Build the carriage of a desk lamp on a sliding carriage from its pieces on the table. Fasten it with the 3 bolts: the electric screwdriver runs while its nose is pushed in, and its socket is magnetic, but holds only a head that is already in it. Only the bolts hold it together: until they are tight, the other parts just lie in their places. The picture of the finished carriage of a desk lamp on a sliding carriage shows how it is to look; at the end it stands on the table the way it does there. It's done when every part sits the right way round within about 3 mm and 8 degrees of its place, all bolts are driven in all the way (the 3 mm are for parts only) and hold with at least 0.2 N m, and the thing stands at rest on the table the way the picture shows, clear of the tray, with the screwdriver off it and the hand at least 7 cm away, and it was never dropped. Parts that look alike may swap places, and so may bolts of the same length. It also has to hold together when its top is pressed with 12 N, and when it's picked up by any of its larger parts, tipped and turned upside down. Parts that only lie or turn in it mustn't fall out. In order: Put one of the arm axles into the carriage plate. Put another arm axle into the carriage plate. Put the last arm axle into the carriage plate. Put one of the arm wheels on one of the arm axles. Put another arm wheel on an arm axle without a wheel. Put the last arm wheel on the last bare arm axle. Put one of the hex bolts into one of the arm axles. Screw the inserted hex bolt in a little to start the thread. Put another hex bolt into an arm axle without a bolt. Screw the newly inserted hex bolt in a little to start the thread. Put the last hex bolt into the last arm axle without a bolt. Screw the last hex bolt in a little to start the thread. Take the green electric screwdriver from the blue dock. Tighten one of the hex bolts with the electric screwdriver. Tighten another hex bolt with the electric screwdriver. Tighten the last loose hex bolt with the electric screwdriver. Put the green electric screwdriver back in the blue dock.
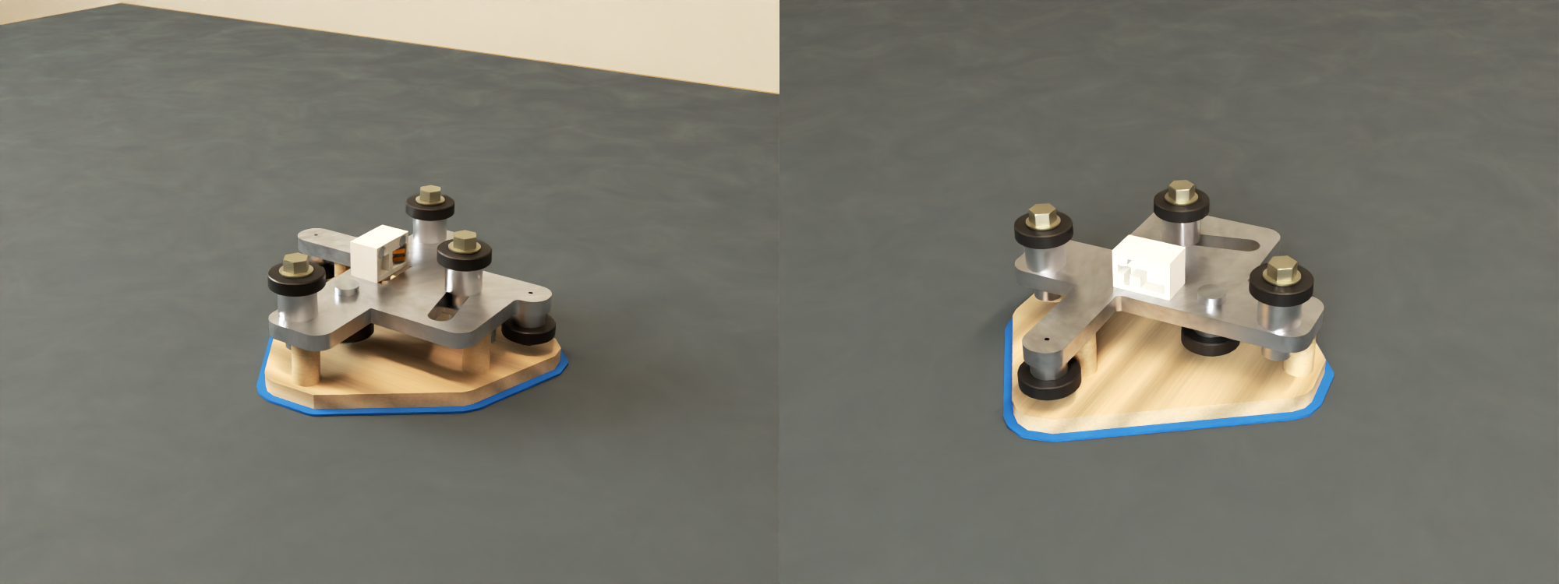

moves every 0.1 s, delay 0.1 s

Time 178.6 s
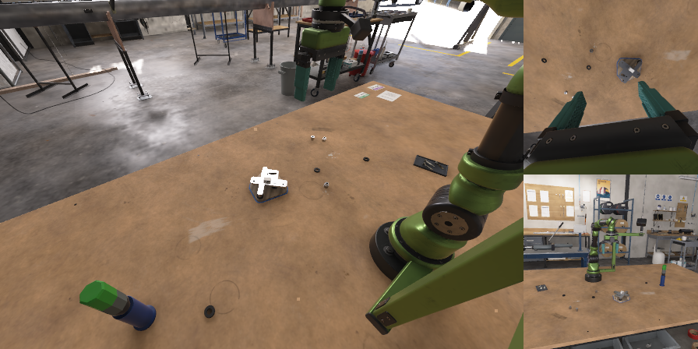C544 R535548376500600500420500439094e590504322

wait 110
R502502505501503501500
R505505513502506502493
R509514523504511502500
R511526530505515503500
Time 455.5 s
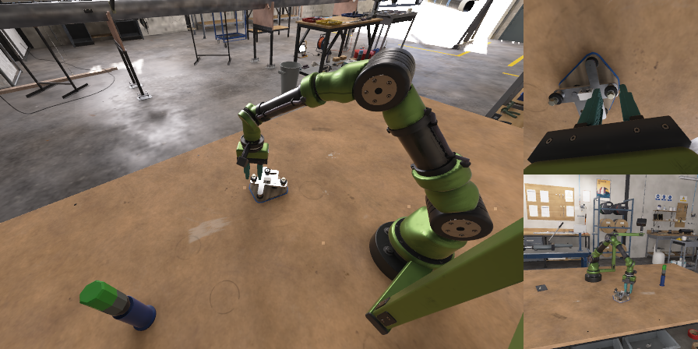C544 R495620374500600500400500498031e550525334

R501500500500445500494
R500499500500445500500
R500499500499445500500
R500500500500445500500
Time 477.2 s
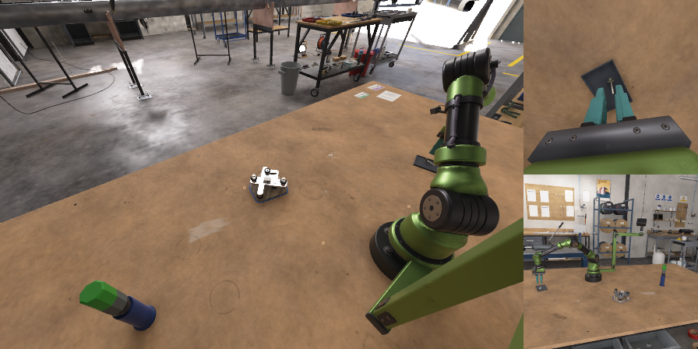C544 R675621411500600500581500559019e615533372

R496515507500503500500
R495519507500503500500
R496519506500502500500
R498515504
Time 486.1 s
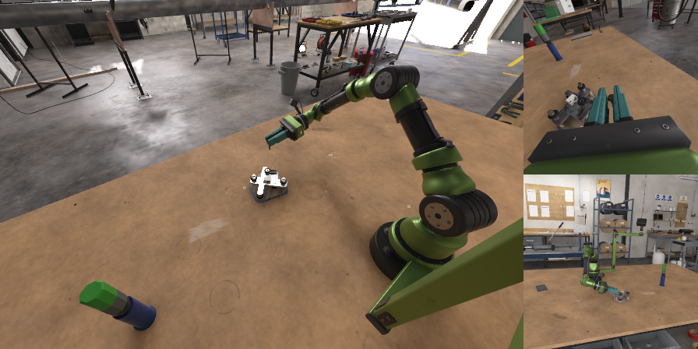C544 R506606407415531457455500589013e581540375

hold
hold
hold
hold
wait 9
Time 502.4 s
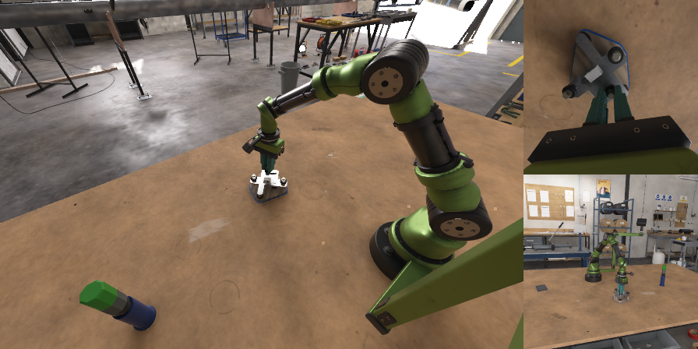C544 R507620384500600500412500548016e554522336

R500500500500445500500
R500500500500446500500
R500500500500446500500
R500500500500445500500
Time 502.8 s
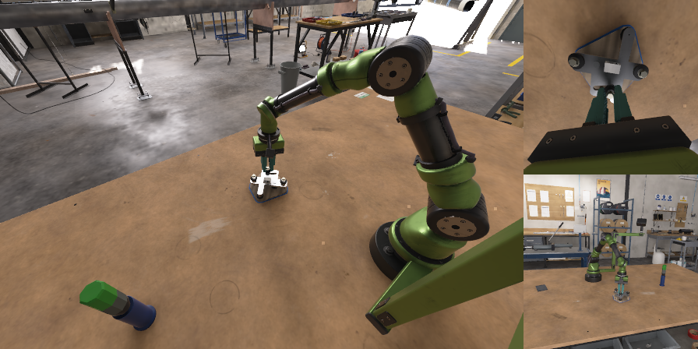C544 R507620384500600500405500469016e558522341

R500500500500445499500
R500500500500445499500
R500500500500445500500
R500500500499445500500
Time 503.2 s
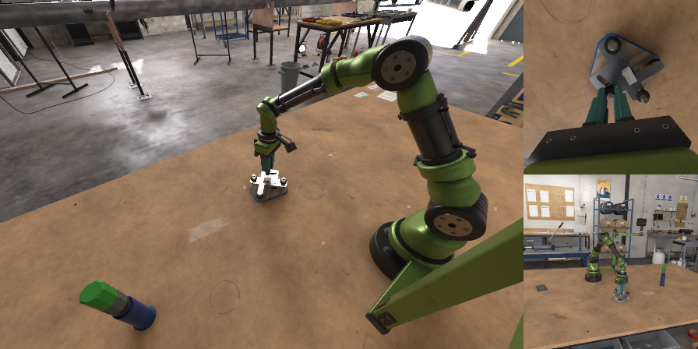C544 R507620384500600500449500414016e561522345

R500500500500445500500
R500500500500446500500
R500500500500447500500
R500500500500451500500
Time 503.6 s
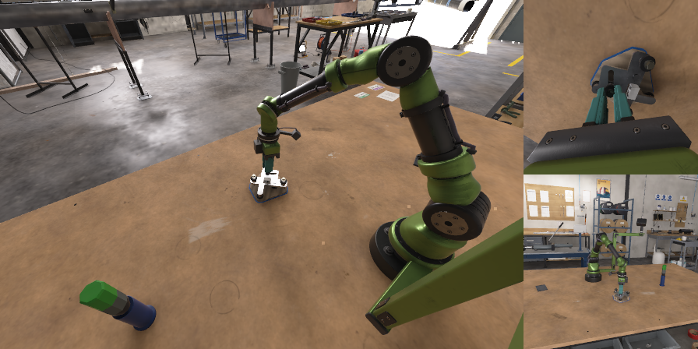C544 R507619384500600500537500407016e565522349

R500500500500462500500
R500500500500475500500
R500500500500488500500
hold
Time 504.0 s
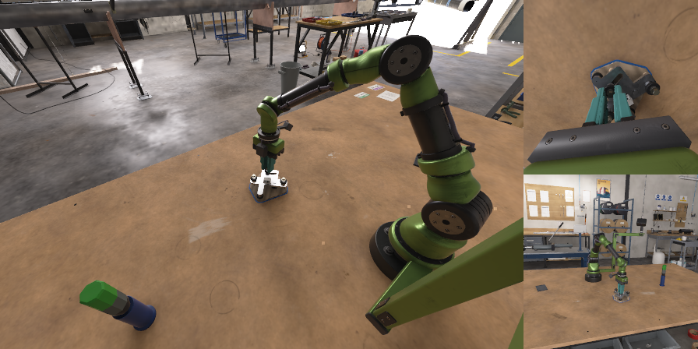C544 R507619384500600500582500442016e567523352

hold
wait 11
R500500500500500500494
hold
R500500500500500500494
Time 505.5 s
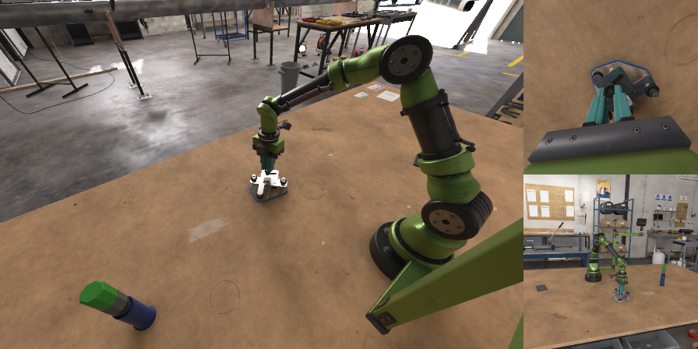C544 R507620384500600500583500444016e567523353

hold
R500500501500500500495
hold
R500501500500506500495
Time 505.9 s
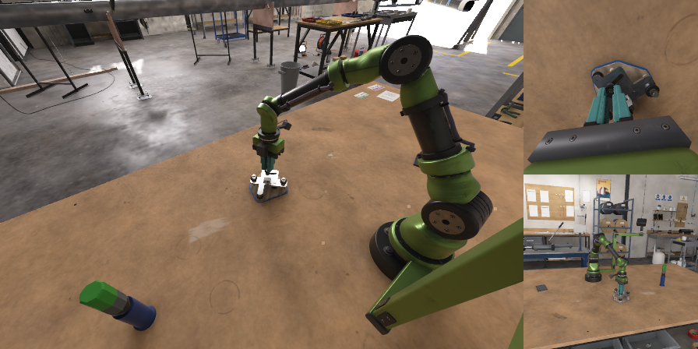C544 R507619384500600500583500444013e567523353

R500502500500517500500
R500502500500530500500
R500502500500543500500
R500502500501552500500
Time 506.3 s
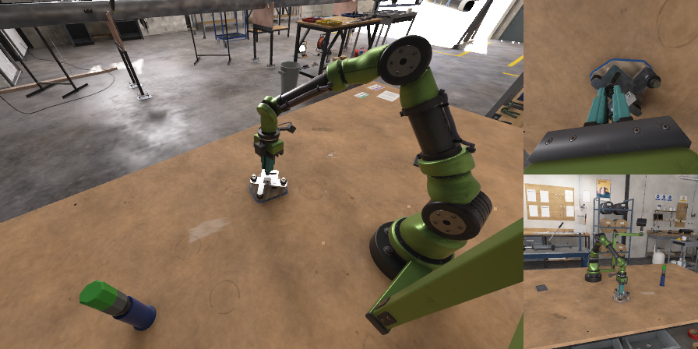C544 R507620384499600499561500421013e566523351

R500502500501555500500
R501502500500555500500
R501502500500556500500
R501502500500556499500
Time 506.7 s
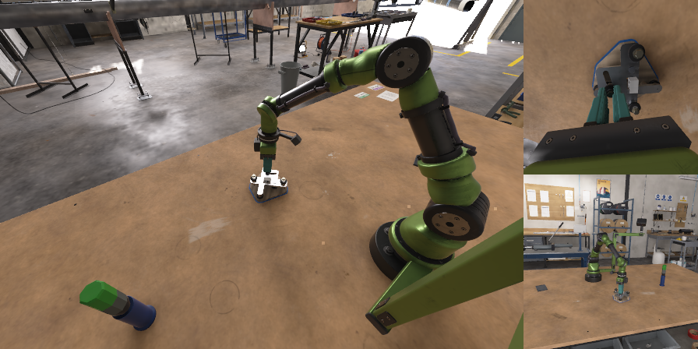C544 R507620384499600500485500401013e563522347

R501503500500556499500
R501503500500556500500
R501503500500556500500
R501503500500555500500
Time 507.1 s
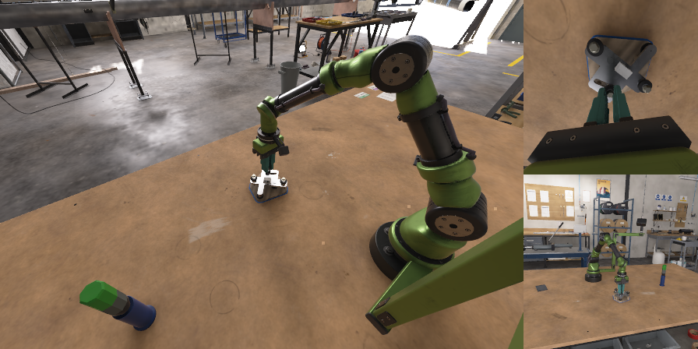C544 R507620384499600500417500444013e560522343

R500503500500555500500
R500503500500556500500
R501503500500556500500
R501503499500556500500
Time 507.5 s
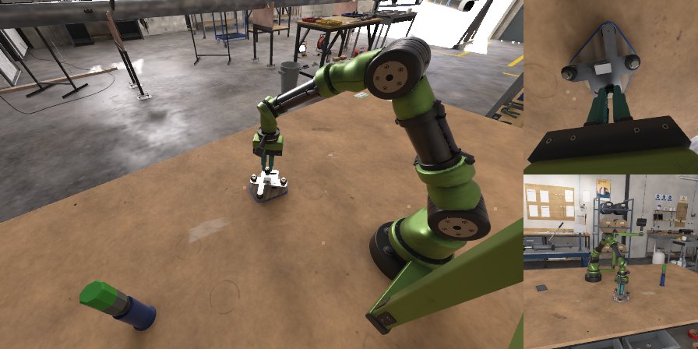C544 R507620384500600500402500522013e556522338

R500503499500556500500
R500503499499555499500
R500503500499554499500
R500503500500549500500
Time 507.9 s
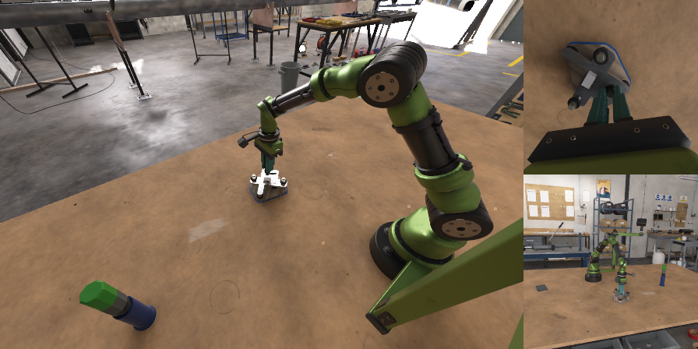C544 R507620384500600499449500586013e552523334

R500503499501538500500
R500503499501524500514
R500503499500511500504
hold
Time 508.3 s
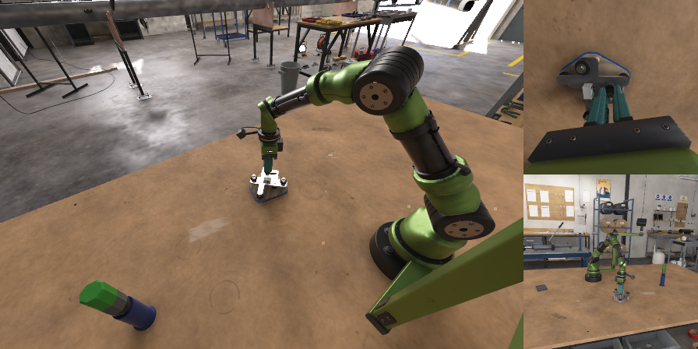C544 R507620384500600500495500600013e549524330

hold
hold
R500501500
R500500500500495500500
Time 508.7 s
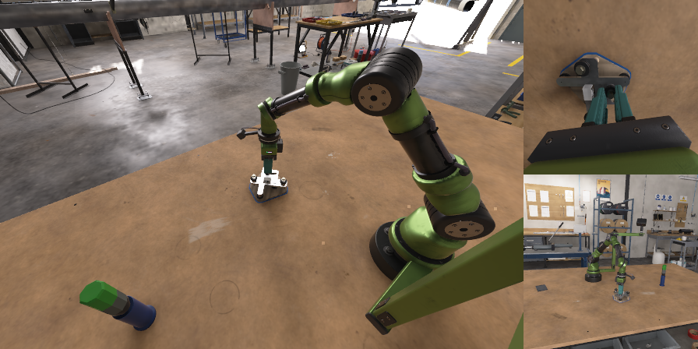C544 R507620384500600500496500600017e549525330

R500500500500483500500
R500499500500469500500
R500499500500457500500
R500499500500449500500
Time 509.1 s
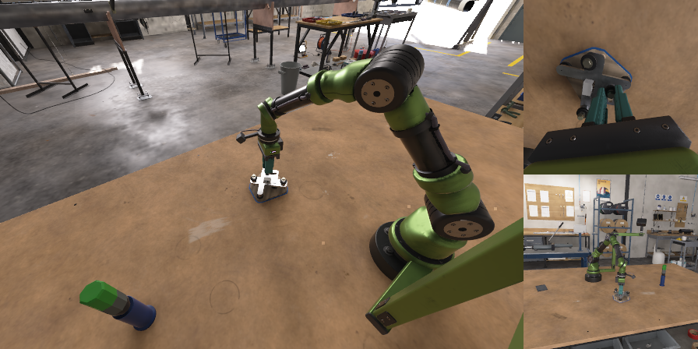C544 R507620384500600500464500593017e550524332

R500500500500446500500
R500500500500445500500
R500500501500445500500
R500499501500445500500
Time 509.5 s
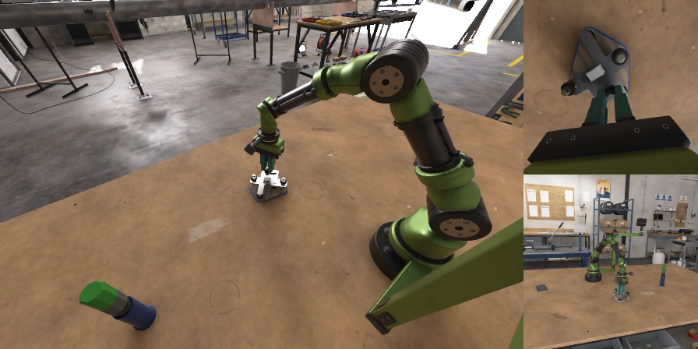C544 R507620384500600500408500539017e554523336

R500499500500445500500
R500500499500445500500
R501500499500445500500
R500500500500445500500
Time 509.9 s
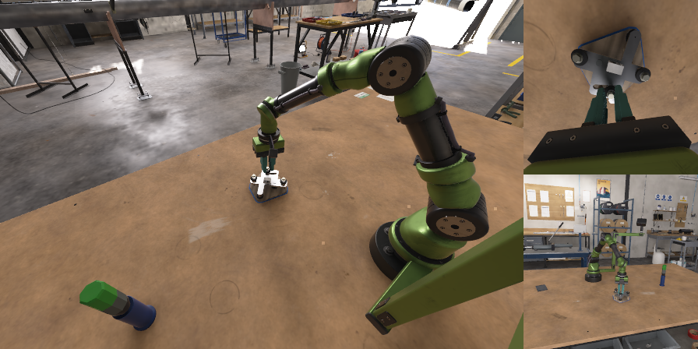C544 R507620384500600500409500459017e558522341

R500500500500444500500
R500500500500444500500
R500500500500445499500
R500500500500445499500
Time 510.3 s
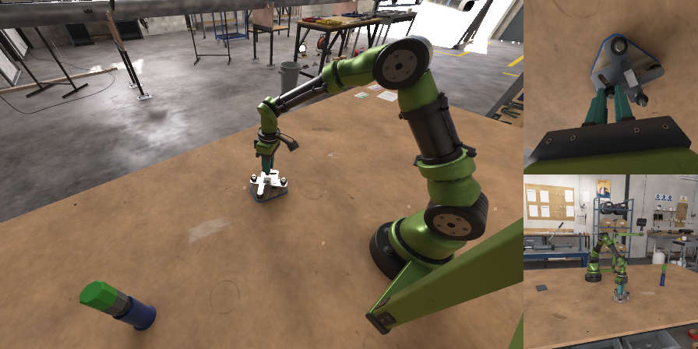C544 R507620384499600500469500405017e562522345

R500500500500445500500
R500500500500445500500
R500500500500446500500
R500499500500452500500
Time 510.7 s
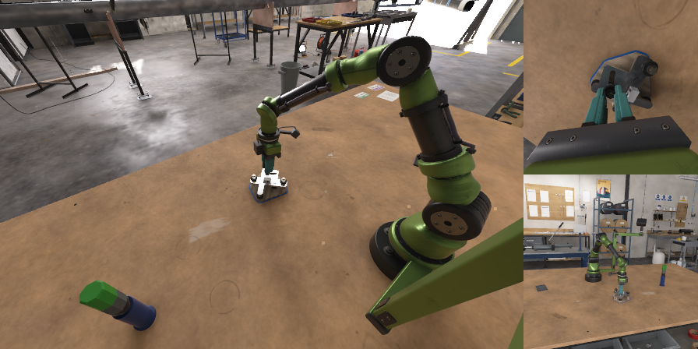C544 R507620384500600500548500412017e565522350

R500499500500464500500
R500500500500477500493
R500500500500489500500
R500500500
